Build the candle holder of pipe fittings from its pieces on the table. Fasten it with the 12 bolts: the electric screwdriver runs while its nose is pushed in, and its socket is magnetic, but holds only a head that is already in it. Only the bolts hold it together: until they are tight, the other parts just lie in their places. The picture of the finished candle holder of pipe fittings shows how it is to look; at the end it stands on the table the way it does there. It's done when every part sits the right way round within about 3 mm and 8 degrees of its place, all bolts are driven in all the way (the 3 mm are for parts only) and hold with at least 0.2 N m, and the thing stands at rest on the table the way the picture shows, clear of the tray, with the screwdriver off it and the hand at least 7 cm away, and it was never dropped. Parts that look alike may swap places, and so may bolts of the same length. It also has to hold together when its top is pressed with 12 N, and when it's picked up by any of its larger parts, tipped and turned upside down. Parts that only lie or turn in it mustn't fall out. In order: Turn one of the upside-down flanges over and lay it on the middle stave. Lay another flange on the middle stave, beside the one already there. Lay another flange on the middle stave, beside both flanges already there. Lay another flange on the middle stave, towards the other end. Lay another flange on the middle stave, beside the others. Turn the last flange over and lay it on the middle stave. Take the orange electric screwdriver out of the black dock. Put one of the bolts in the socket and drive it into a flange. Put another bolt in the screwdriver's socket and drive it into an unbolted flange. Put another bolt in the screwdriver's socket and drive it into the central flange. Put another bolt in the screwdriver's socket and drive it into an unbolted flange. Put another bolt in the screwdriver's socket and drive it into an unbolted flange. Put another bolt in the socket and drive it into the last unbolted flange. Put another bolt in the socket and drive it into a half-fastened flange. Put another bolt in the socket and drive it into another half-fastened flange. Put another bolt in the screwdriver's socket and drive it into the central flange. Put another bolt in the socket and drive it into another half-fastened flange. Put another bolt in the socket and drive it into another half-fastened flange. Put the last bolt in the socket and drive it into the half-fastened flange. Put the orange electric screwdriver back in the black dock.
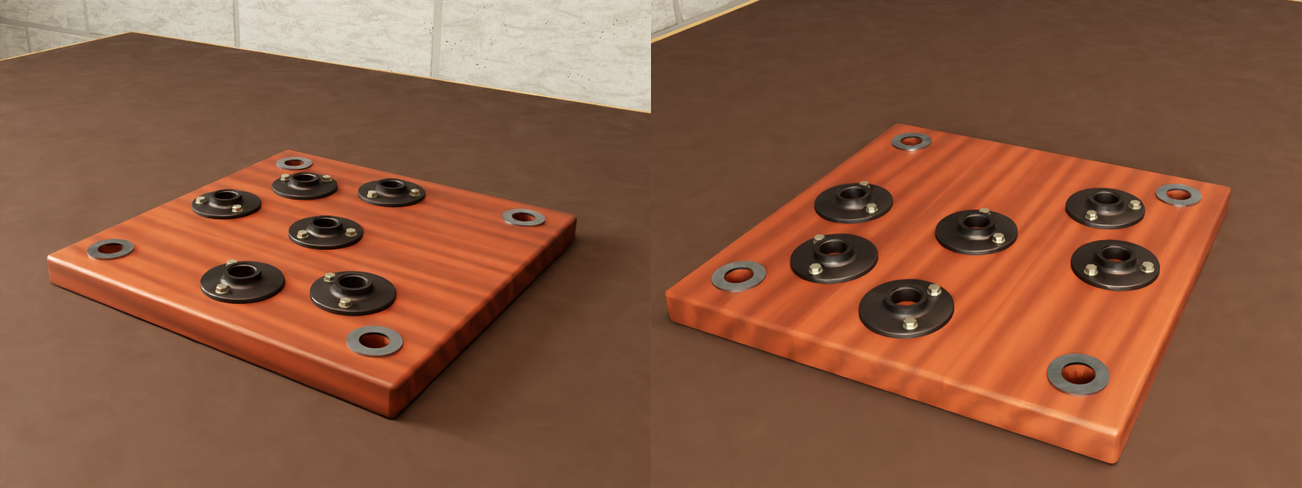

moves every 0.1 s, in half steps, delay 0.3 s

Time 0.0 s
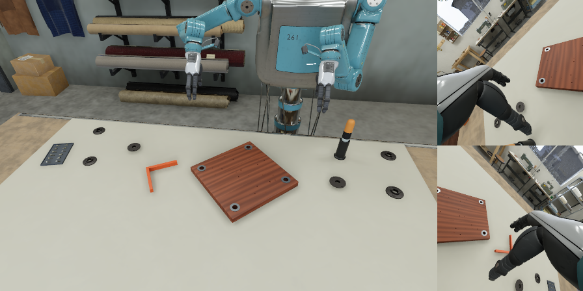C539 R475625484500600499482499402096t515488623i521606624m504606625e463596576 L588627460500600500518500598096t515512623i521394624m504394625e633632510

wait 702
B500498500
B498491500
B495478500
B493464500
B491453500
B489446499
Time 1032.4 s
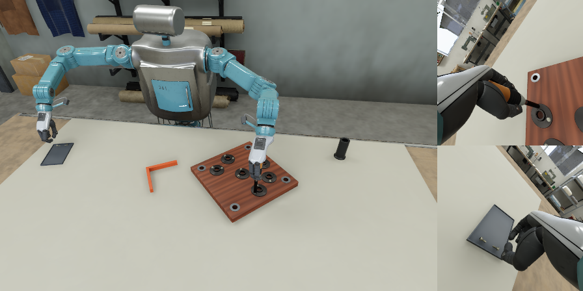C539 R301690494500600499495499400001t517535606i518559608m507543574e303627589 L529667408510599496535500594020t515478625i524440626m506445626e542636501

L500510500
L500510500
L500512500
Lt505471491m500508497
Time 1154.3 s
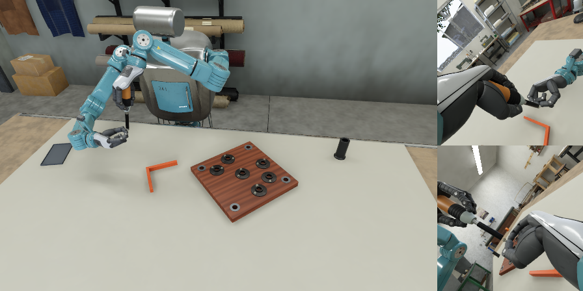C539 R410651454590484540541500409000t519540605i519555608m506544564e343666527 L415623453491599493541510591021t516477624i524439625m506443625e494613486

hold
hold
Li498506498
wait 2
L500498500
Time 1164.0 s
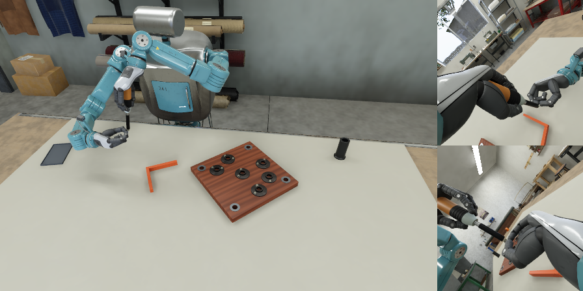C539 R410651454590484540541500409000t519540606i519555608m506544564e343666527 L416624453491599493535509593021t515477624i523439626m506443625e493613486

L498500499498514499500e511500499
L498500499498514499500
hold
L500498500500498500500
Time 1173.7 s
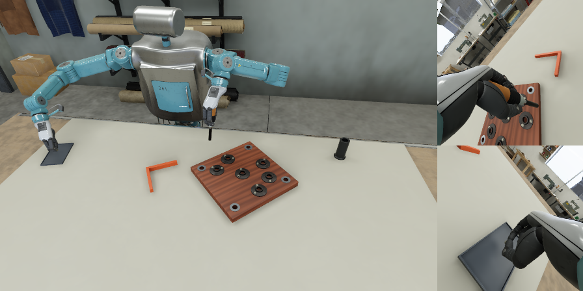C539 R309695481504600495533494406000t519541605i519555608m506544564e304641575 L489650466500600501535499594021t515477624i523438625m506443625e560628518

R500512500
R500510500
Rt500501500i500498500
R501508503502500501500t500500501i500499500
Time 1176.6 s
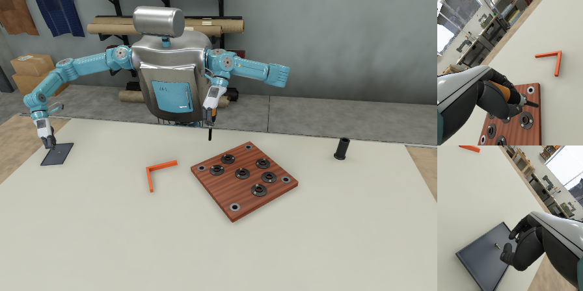C539 R308691482502600494533494406005t518532606i518562608m506543574e304639577 L489650466500600501535499594021t515477624i523438626m506443625e559628518

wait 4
Rt500498500i500502499
hold
Ri500502500
hold
R500498500
R500496500
R504488501500502500500
R508478502
R522468505500506500500 Li500505498
R541462509502510501500
R563458513502514501500
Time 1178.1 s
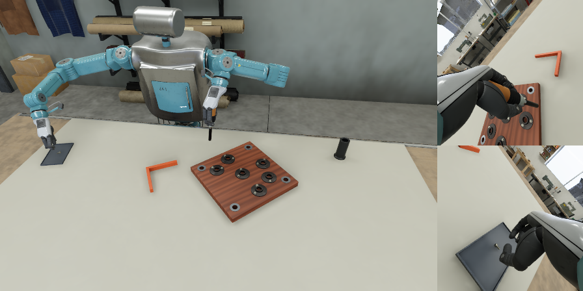C539 R309690482502600494533494406007t518531606i518563608m506543574e304638577 L489650466500600501535499594021t515477624i523438626m506443625e559628518

R578454518502518501500
R588454521504520499500
R590456522504522499500
R590456520503522499500
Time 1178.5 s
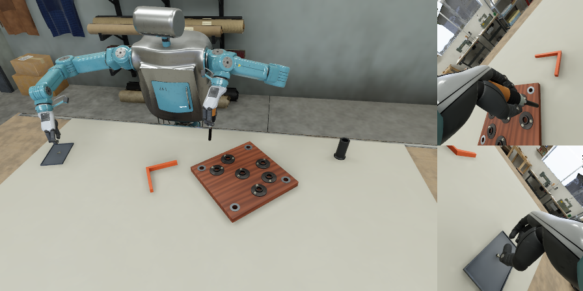C539 R317682483501600495526495404007t518531606i518563608m506543574e303635580 L489650466500600501535499594021t515477624i524439625m506443625e559628518

R590458520503520499500
R581462517504518499500
R563470513504516499500e508510454
R543478509503510499500
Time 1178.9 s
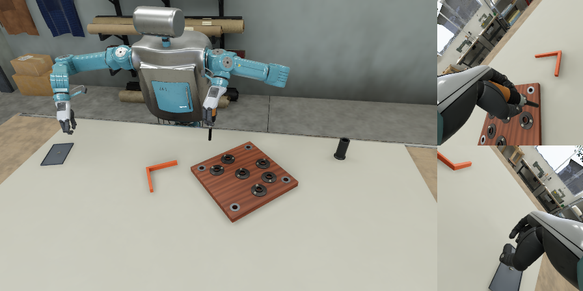C539 R336672488500600497511497401007t518531606i518563608m506543574e303634578 L489650466500600501535499594021t515477624i524439625m506443625e559628518

R525488506500504500500
R511496504500502500500
Lt501490498
hold
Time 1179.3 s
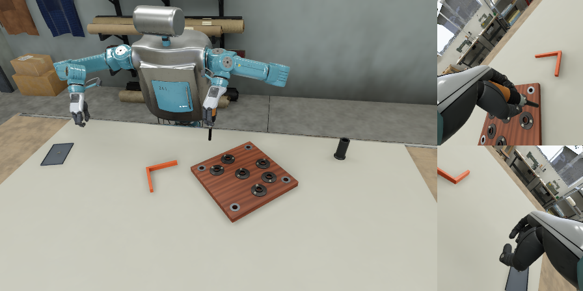C539 R351665490500600498500499400007t518531606i518563608m506543574e304636569 L489650466500600500535499594021t515477624i524439625m506443625e560627518

hold
hold
hold
hold
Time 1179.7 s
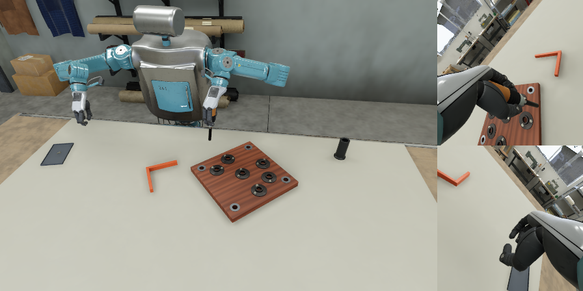C539 R352665491500600498499498400007t518531606i518563608m506543574e305636568 L489650466500600501535499594021t515477624i524439625m506443625e560628518

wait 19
Lt502489498
hold
hold
hold
hold
hold
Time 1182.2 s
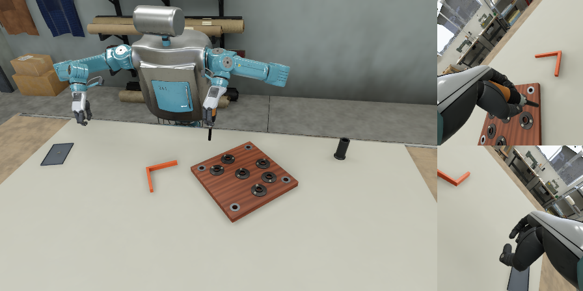C539 R352665491500600499499499400007t518531606i518563608m506543574e305636568 L489650466500600501535499594021t516477624i524438625m506443625e560628518

Lt500490497
hold
hold
hold
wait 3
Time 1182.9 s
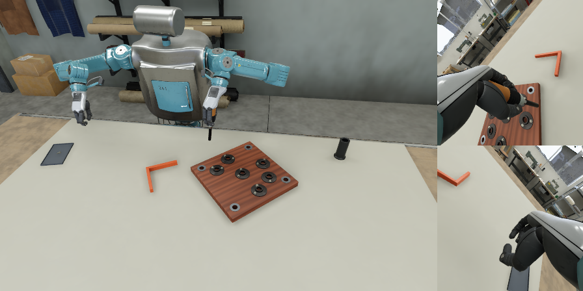C539 R352665491500600499499499400007t518531606i518563608m506543574e305636568 L489650466500600501535499594021t516477624i524439625m507443625e560628518

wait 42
Lt501490498
hold
hold
hold
hold
Lm500504498
hold
hold
hold
hold
hold
hold
hold
hold
hold
hold
hold
hold
hold
hold
hold
hold
hold
hold
hold
hold
hold
hold
hold
hold
hold
hold
hold
R498502499
R492504498501498498500
R480510496501496496500
R464518493500494494500
R445526487499490489500t500501500i500499500
R426530483498484487500t500503499i500497499m500500498
R412532481498482485500t500504499i500496499m500500497
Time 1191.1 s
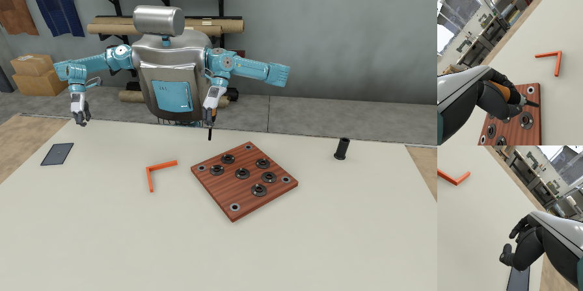C539 R350666490501600499500499400007t518531606i518563608m506543574e304636570 L489650466500600501535499594021t516477624i524439625m507443625e560628518

R404530478498482485500m500500497
R403530476498482485500i500498499m500500497
R407532477498482485500t500498501i500501501m500500502
R414542480501482484500t500498501
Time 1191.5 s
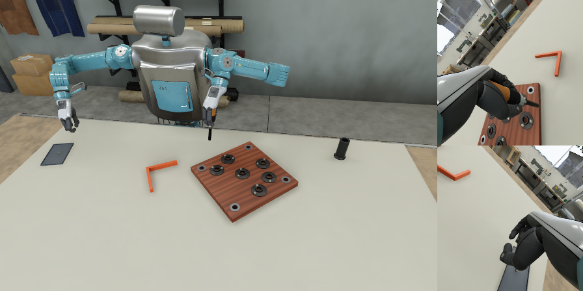C539 R336672487511599499511498401004t518533606i518561607m506543572e303633579 L489650466500600501535499594021t516477624i524439625m507443625e560628518

R422552482502482486500m500500502
R434556484502484488500m500500502
R449550488501488490500
R467536492500492494500
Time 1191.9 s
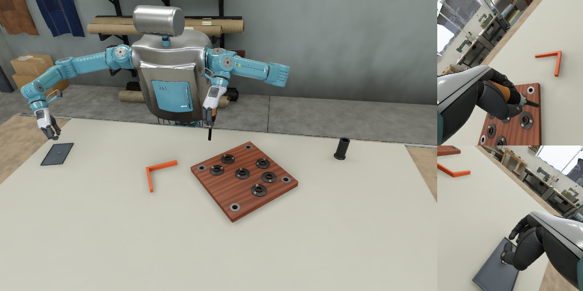C539 R316679483523597501523495403003t518534606i518560608m506543572e304637576 L489650466500600501535499594021t516477624i524439625m507443625e560628518

R480522496501496498500
R492510500
hold
hold
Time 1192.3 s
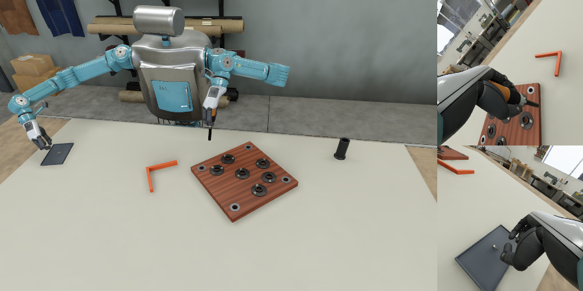C539 R305690480531595504532494405004t518533606i518561608m506543574e307645565 L489650466500600501535499594021t516477624i524439625m507443625e560628518

Lt500490498
hold
hold
hold
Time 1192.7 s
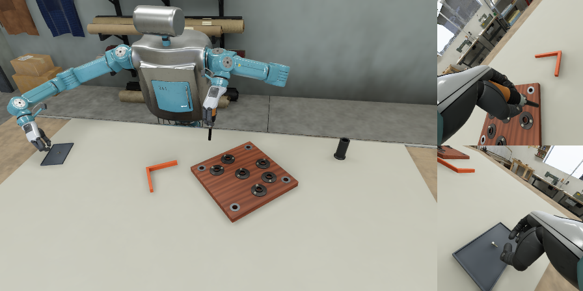C539 R304691480531595505532494406004t518533606i518561608m506543574e307646564 L489650466500600501535499594021t516477624i524439625m507443625e560628518

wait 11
Lm499505498
hold
hold
Lm500504498
hold
hold
hold
hold
hold
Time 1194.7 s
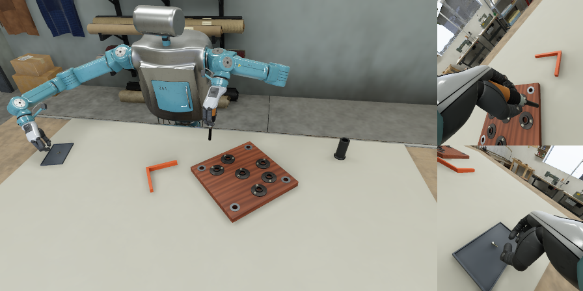C539 R304691480531595505532494406004t518533606i518561608m506543574e307646564 L489650466500600501535499594021t515477624i524439625m506443625e560628518

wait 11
R502504501
R504508501
R511516504500502500500
R517524505500506500500
R519530506500506500500e493500521
R517530505500504500500
R511526504501504498500 Li498505499
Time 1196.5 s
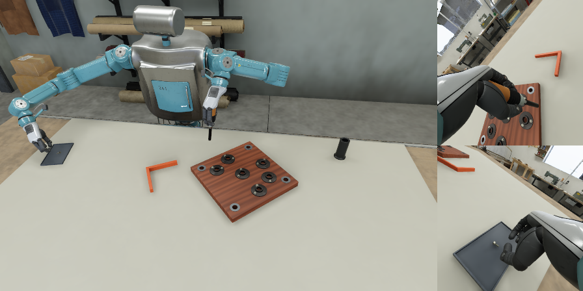C539 R305693481531595504532494405004t518533606i518561608m506543574e307646565 L489650466500600501535499594021t515477624i524439625m506443625e560628518

R506522502
R502518501
R500514500
R500510500
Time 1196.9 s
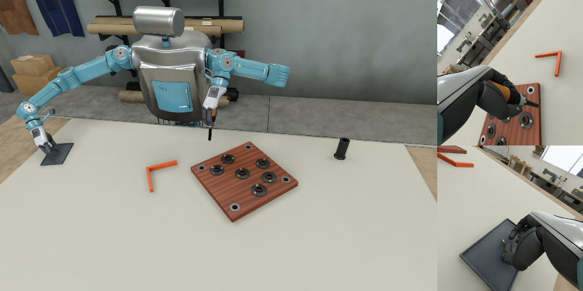C539 R309699482531595504528495404004t518533606i518561608m506543574e306647568 L489650466500600501535499594021t515477624i524439625m506444625e560628518

R500510500
hold
Ri500499499
Rt499502500i500497498m500500499
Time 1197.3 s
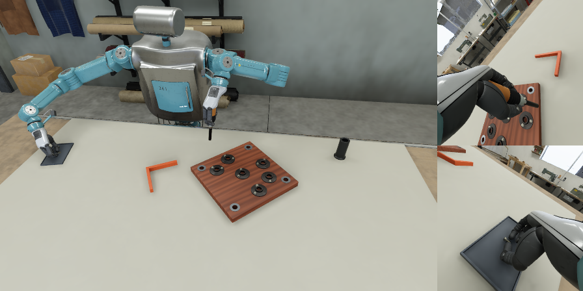C539 R309701482532595503528494404004t518534605i518561608m506543574e307648568 L489650466500600500535500594021t515477624i523439625m506444625e560628518

Rt500504499i501495498m500500497
Rt500505499i501495498
R500500500m500500497
Rt499503500i500497499m500500497
Rm500500497
R500500500t499502500i500498500m500500497
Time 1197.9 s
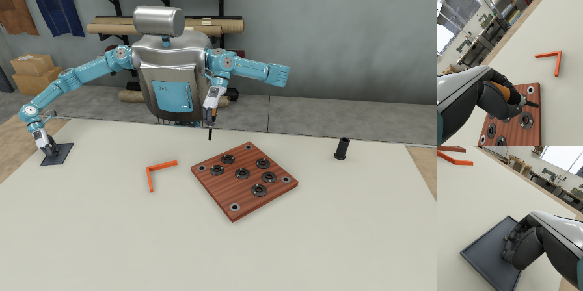C539 R309702482531595503528494404000t519537604i519557606m506543572e307648568 L489650466500600501535499594021t515477624i523439625m506444625e560628518

Rt500502500i500498500m500500497
Rm500500497
Rt500498502i500502502m500500497
Rm500501500
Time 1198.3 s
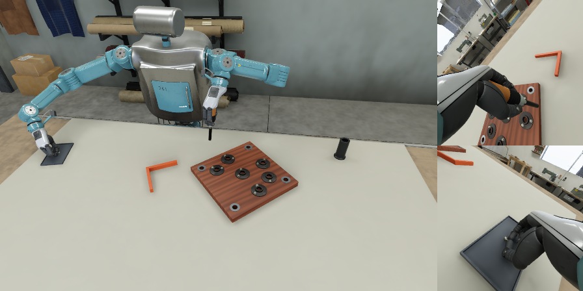C539 R309701482531595504528494404000t518539604i519555606m507543568e307648568 L489650466500600501535499594021t515477624i523439625m506444625e560628518

R500502500t500499501i500501501
R502504501t500500499i500499499m500500501
R502506501t500499500i500499499
Rt500498500i500501499
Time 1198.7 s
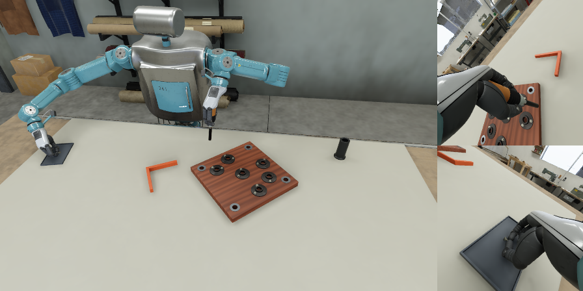C539 R309701482531595503528494404000t518539605i519555607m507543565e307648568 L489650466500600501535499594021t515477624i523439625m506444625e560628518

R500506500t500497501i500502500
Rt500499501i500500499
hold
Rt499499503i499499502m500500508
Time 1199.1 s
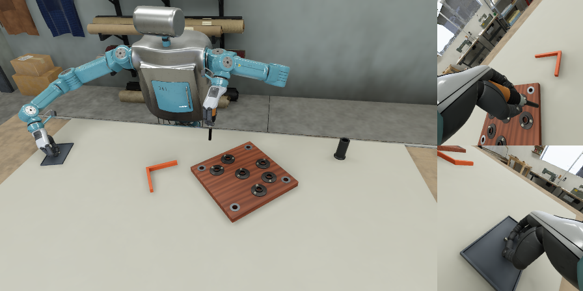C539 R309702482531595503528494404000t518539604i519555606m507543566e307648568 L489650466500600501535499594021t515477624i523439625m506444625e560628518

Rt499501503i500498502 Lt500490498i500505498
Rt499502503i500497502
R500502500500500500500i500496501
Rt499498501i500499500 Li499505499
Rt500501499i501498498m500500499
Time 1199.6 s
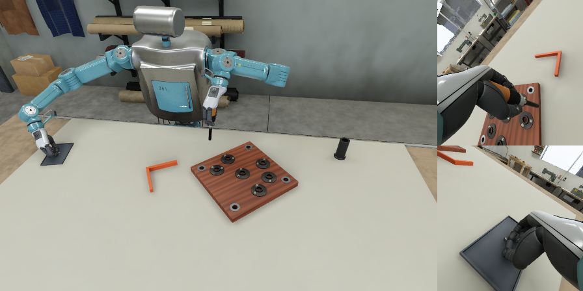C539 R309701482531595503528494404000t518539605i519555607m507543572e307648568 L489650466500600501535499594021t515477624i523439625m506444625e560628518

Rt500502498i501498497m500500497
R501510503t500503499i501497498
Rt500504499i500496498m500500497
Rm500500497
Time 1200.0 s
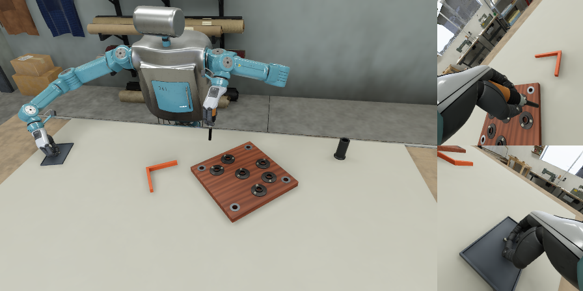C539 R309701481531595503528494404000t518539606i519554608m507543574e307648568 L489650466500600501535499594021t515477624i524439625m506444625e560628518

R500508500500500500500t500504499i500495498m500500497
Ri501494497m500500497
Rm500500497
Rm500500497
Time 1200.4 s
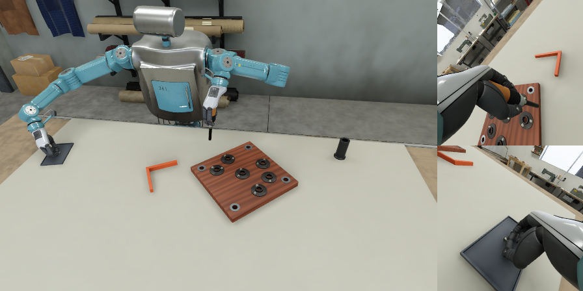C539 R309701482531595503528494404000t518540605i519554608m507543570e307648568 L489650466500600500535500594021t515477624i524439625m506444625e560628518

R502506501i501495498m500500497
R502502501i501496498
R500496500t500503499m500501498
R500486500
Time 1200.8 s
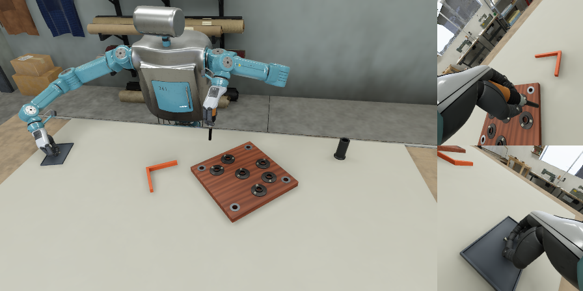C539 R309701482531595503527494404000t518540605i519554608m507543566e307648568 L489650466500600501535499594021t515477624i524439625m506444625e560628518

R500476500i500497498
R499476502
R499482502m500500501
R500492500
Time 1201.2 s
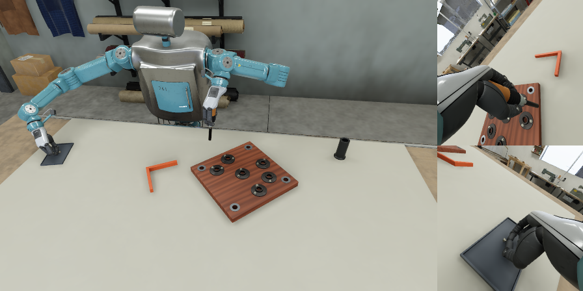C539 R309699482531595503527494404000t518540606i519553608m507544563e307647569 L489650466500600501535499594021t515477624i524439625m506444625e560628518

hold
hold
hold
hold
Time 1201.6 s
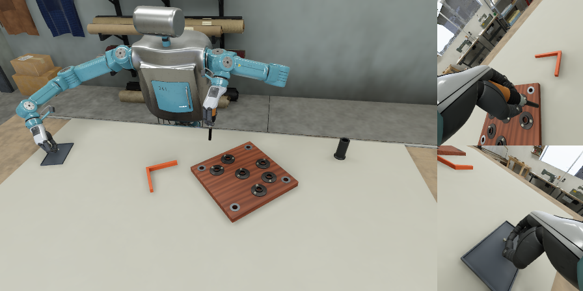C539 R309696482531595503528494404000t518540606i519554608m507544564e306646569 L489650466500600501535499594021t515477624i524439625m506444625e560628518

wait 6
Rt501503499
hold
hold
hold
hold
hold
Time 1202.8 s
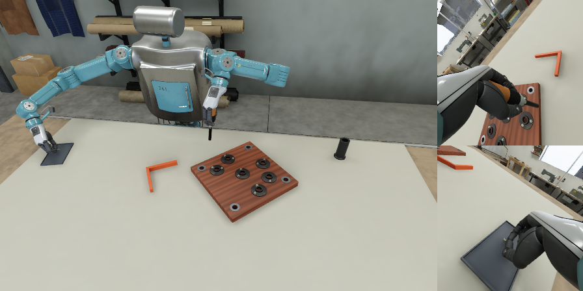C539 R309696482531595503528494404000t518540606i519554608m507544564e306646569 L489650466500600501535499594021t515477624i524439625m506444625e560628518

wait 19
Rt501503498
hold
hold
hold
hold
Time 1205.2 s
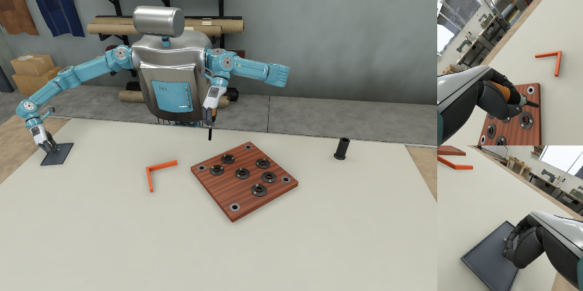C539 R309696482531595503528494404000t518540606i519554608m507544564e306646569 L489650466500600501535499594021t515477624i524439625m506444625e560628518

R500498500
R503492499501500498500
R512478495502500492500
R525464493506498487500
R542452488508498480500 L496496499
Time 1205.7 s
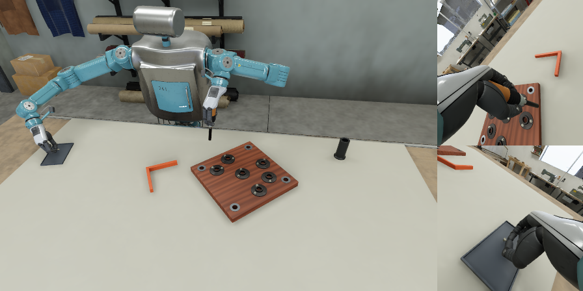C539 R309696482532595503528494404000t518540606i519553608m507544564e306646569 L489650466500600501535499594021t515477624i524439625m506444625e560628518

R556446482513496473500 L490494499500502500500
R570448478514496469500 L475484494500504500500
R583454476515496467500 L457474491498506499500
R590462474515496465500 L437462487499510497500
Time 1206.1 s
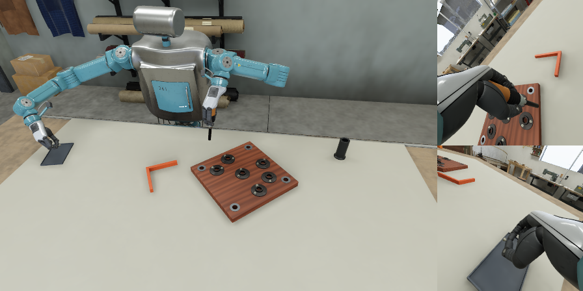C539 R316687480543590508528495404000t519540606i519553608m507544564e307646567 L489650466500600501535499594021t515477624i524439625m506444625e559628517

R594466473515496465500e519512460 L421454484499512497500
R594472473515496465500 L413450483497514497500
R594472473513496464500 L411448483496514499500
R596472475513496464500 L411448483498514499500
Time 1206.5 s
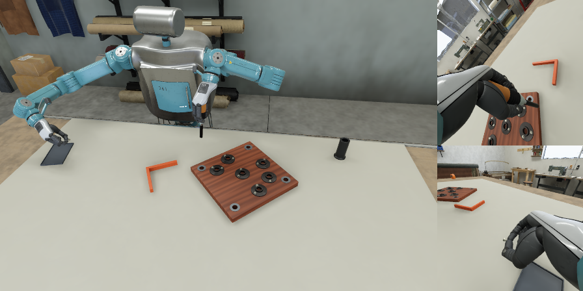C539 R335677474563575518530498405000t519540606i519553608m507544564e310648558 L478644464501600500541500591021t515477624i524439625m506444625e552627509

R596472475515496465500i500497499 L414448481498514499500
R596474473515496465500e531520461 L414448481496514499500e419458464
R596474473515498465500 L412446481496514499500
R596472475515498465500 L410446480496514499500
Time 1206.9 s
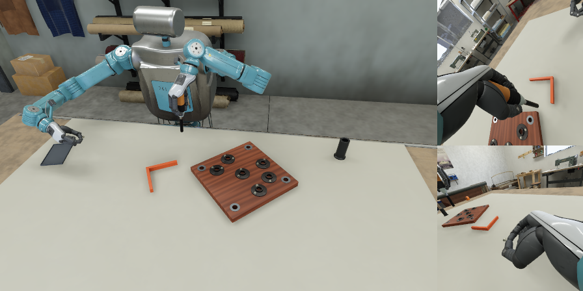C539 R356670469579554528533500406000t519540606i519553608m507544564e315652549 L459633460502600498550500587021t515477624i524439625m506444625e535622495

R596470475513496464500 L412446481496514499500
R596470475513496464500 L412446481496514499500i499506498
R598472476515496465500 L412446481496514501500
R595474477515498467500e552522468 L414448481496514501500
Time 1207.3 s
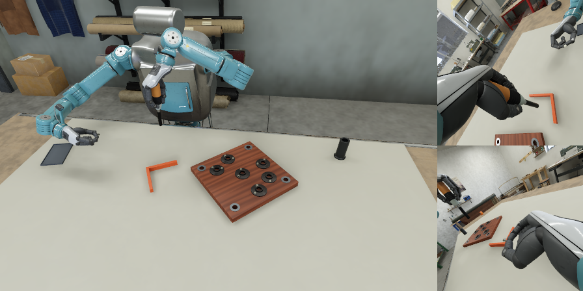C539 R377663463589528535536501407000t519540606i519553608m507544564e322657541 L440622456504600496559501581021t515477624i524439625m506444625e516613488

R593472477515498467500 L417450483496512501500
R579474481511498472500 L429458484496510499500
R563480486509498478500 L443468487496510499500
R540488492507500485500 L465480491
